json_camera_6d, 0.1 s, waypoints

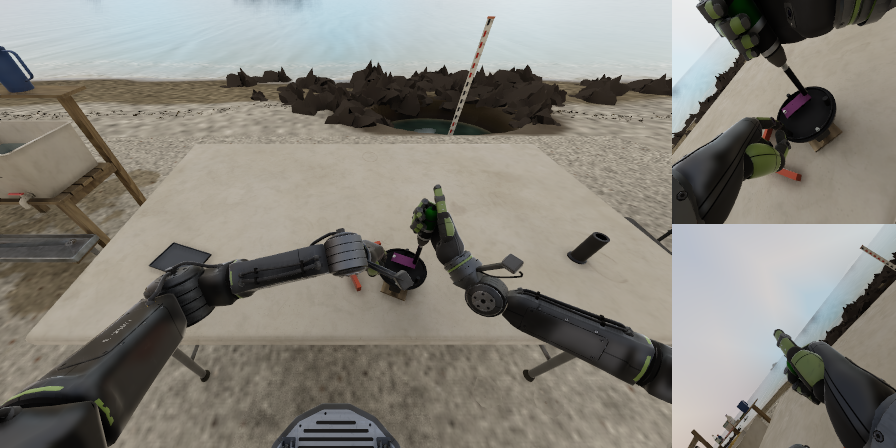R 149 -24 513, -93 -36 9, 36 -80 49, 0, tips 67 95 80, 22 47 83, 5 36 71, -11 35 70, -28 43 74. L 82 131 600, 0 71 71, -50 61 -61, 0, tips 32 -77 94, 29 -110 121, 6 -40 64, -10 -38 59, -22 -38 55. Base. Head 0 45. Camera 591, 0 -71 -71
{"right": {"position": [0.149, -0.024, 0.513], "rotation": [0.110, -0.484, -0.868, 0.357, -0.796, 0.489], "gripper": 0.000, "thumb": [0.067, 0.095, 0.080], "index": [0.022, 0.047, 0.083], "middle": [0.005, 0.036, 0.071], "ring": [-0.011, 0.035, 0.070], "little": [-0.028, 0.043, 0.074]}, "left": {"position": [0.082, 0.131, 0.600], "rotation": [0.866, 0.350, -0.356, -0.500, 0.613, -0.612], "gripper": 0.000, "thumb": [0.032, -0.077, 0.094], "index": [0.029, -0.110, 0.121], "middle": [0.006, -0.040, 0.064], "ring": [-0.010, -0.038, 0.059], "little": [-0.022, -0.038, 0.055]}, "base": [0.000, 0.000, 0.000], "head": [0.001, 0.786]}

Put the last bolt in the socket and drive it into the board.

{"right": {"position": [0.150, -0.021, 0.516], "rotation": [0.123, -0.485, -0.866, 0.360, -0.791, 0.494], "gripper": 0.000, "thumb": [0.064, 0.096, 0.080], "index": [0.022, 0.046, 0.081], "middle": [0.005, 0.037, 0.068], "ring": [-0.011, 0.036, 0.067], "little": [-0.028, 0.043, 0.072]}, "left": {"position": [0.082, 0.131, 0.600], "rotation": [0.866, 0.351, -0.356, -0.500, 0.613, -0.612], "gripper": 0.001, "thumb": [0.033, -0.078, 0.094], "index": [0.028, -0.110, 0.122], "middle": [0.006, -0.041, 0.064], "ring": [-0.010, -0.038, 0.059], "little": [-0.021, -0.038, 0.055]}, "base": [0.000, 0.000, 0.000], "head": [0.004, 0.787]}
